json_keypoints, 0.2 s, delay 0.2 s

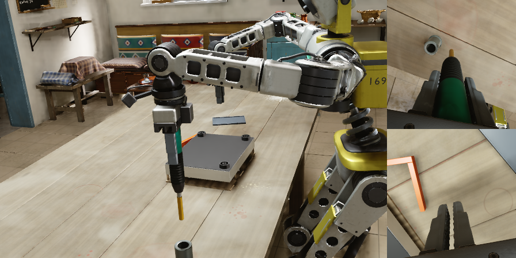R 430 -351 152, 0 0 -100, -42 -91 0, 7. L 428 484 280, 0 0 -100, -1 -100 0, 31. Base. Camera 217 1303 647, 19 -92 -34, -98 -17 -7
{"right": {"points": [430.3, -350.2, 271.7, 436.0, -338.3, 151.7, 424.5, -362.8, 151.8]}, "left": {"points": [427.8, 484.0, 400.4, 427.4, 457.9, 280.5, 427.8, 509.1, 280.3]}, "base": [0.0, 0.0, 0.000]}

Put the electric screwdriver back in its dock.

{"right": {"points": [430.1, -350.3, 271.8, 436.1, -337.8, 151.7, 424.0, -363.7, 151.8]}, "left": {"points": [415.1, 536.9, 387.4, 415.9, 527.6, 267.4, 414.3, 547.5, 267.5]}, "base": [-0.1, 0.0, 0.000]}
